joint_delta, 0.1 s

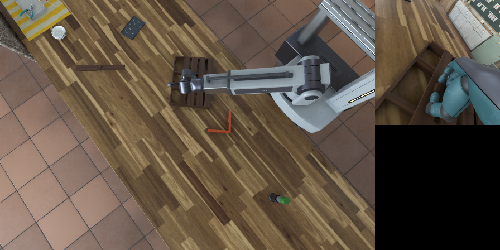R joints 42 74 100 -37 -78 105, 403 -461 41, 4 -2 -100, -72 -70 -1, 8, tips 18 28 104, 17 68 105, 7 34 77, -8 30 69, -17 31 61. Torso joints 663. Base. Camera 726 7 1434, -12 -17 -98, -78 62 -2

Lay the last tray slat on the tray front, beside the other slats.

R500502499500498499505t499497500i500502500m500501504r500501504l500501504
